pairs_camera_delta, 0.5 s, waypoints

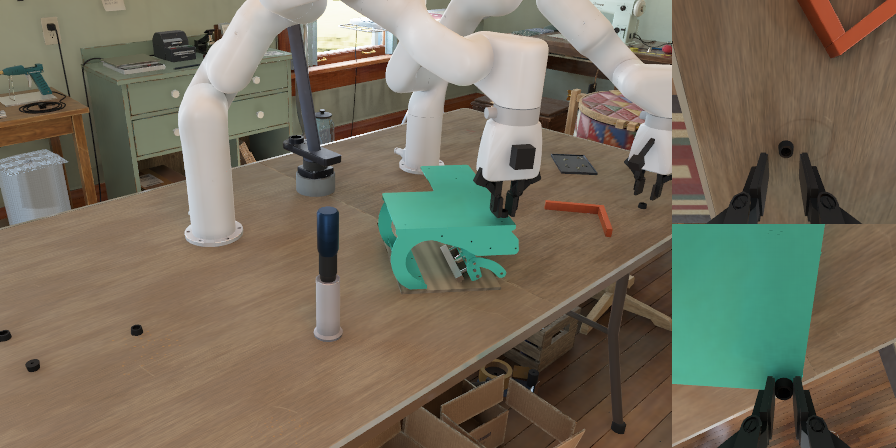R 300 -40 1114, 0 90 43, 99 -7 15, 18. L 740 -88 1483, 0 90 43, -64 -33 69, 31. Camera 616, 0 -90 -43

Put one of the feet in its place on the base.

R: position x=+0 y=+10 z=+5 rotation rx=-0.1 ry=+0.0 rz=-0.1 grip=-6
